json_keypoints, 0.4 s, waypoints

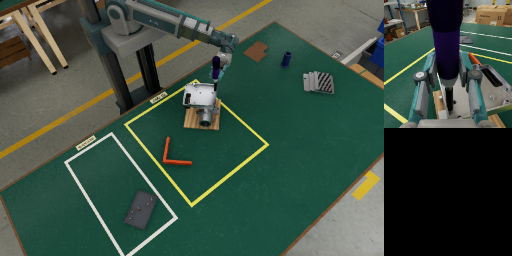R 611 121 227, 51 -86 0, -86 -51 0, 29. Base. Camera 1283 -489 1185, -45 31 -84, 62 78 -5
{"arm": {"points": [549.7, 223.9, 226.1, 631.8, 133.1, 226.6, 589.9, 108.2, 226.6]}, "base": [0.0, 0.0, 0.000]}

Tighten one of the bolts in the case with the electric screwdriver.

{"arm": {"points": [550.4, 224.5, 226.8, 620.2, 126.4, 226.6, 603.0, 116.2, 226.6]}, "base": [0.0, 0.2, 0.000]}
